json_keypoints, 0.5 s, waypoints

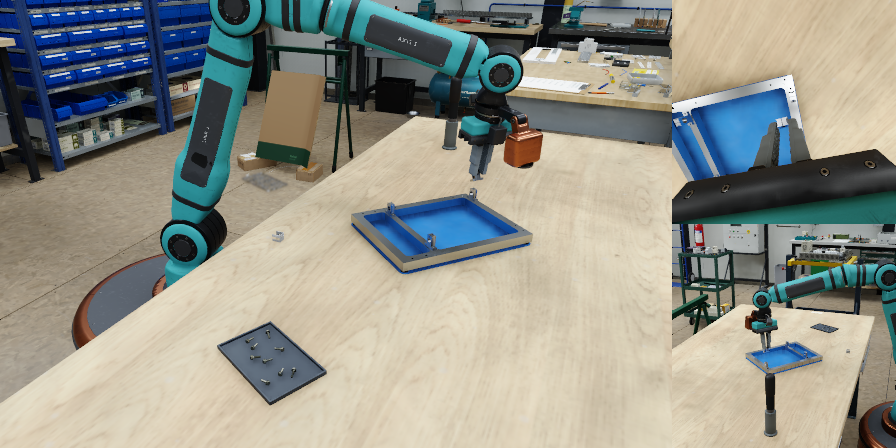R 757 119 116, -8 8 -99, 74 67 -1, 14. Base. Camera 812 -1023 518, -29 85 -44, 94 33 0
{"arm": {"points": [766.3, 110.0, 234.9, 744.1, 107.9, 115.8, 769.4, 130.9, 115.5]}, "base": [0.0, 0.0, 0.000]}

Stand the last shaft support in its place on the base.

{"arm": {"points": [799.3, 55.5, 227.8, 783.0, 85.0, 112.1, 803.0, 88.8, 112.1]}}
